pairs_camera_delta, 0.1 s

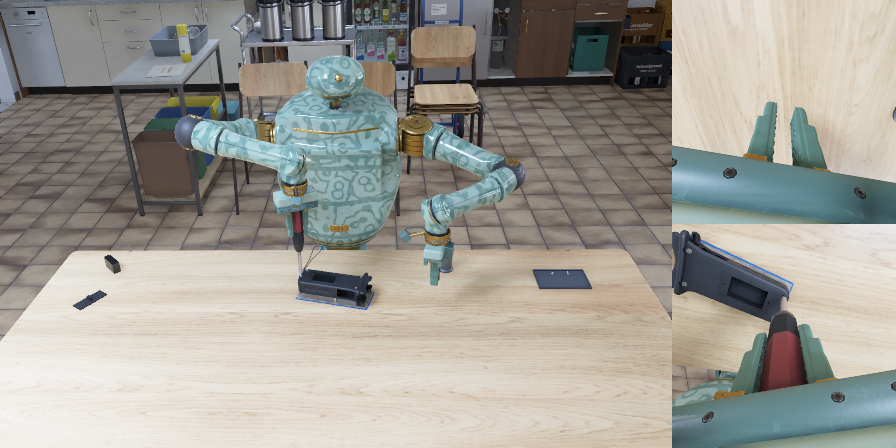R -105 18 1747, 3 86 50, -94 20 -28, 30. L 270 149 1742, 4 87 48, 32 -47 82, 16. Base. Camera 1078, -4 -87 -48

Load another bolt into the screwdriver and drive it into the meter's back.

R: position x=+0 y=+2 z=+2 rotation rx=+0.1 ry=+0.0 rz=+0.0 grip=-30 | L: position x=+0 y=+0 z=+0 | base forward=+0 left=+0 turn_left=+0.0
